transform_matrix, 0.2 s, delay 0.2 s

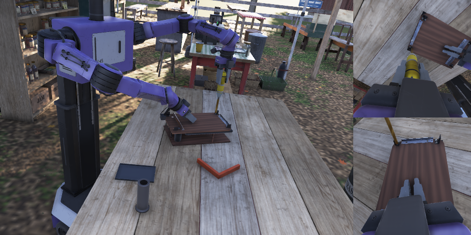R 490 197 92, 37 65 -66, 87 -50 0, 14. L 547 364 268, 1 0 -100, -48 -88 0, 34. Base. Camera 1014 -883 685, -44 78 -45, 84 53 10
right matrix: 0.333 0.866 0.372 0.490 0.574 -0.500 0.649 0.197 0.748 -0.002 -0.664 0.092; gripper: 0.014
left matrix: 0.877 -0.480 0.008 0.547 -0.480 -0.877 -0.004 0.364 0.009 0.000 -1.000 0.268; gripper: 0.034
base: 0.000 0.000 0.000

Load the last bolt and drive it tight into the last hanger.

right matrix: 0.335 0.866 0.371 0.490 0.575 -0.500 0.648 0.197 0.747 -0.004 -0.665 0.091
left matrix: 0.877 -0.480 0.010 0.548 -0.480 -0.877 -0.008 0.362 0.013 0.002 -1.000 0.264; gripper: 0.000
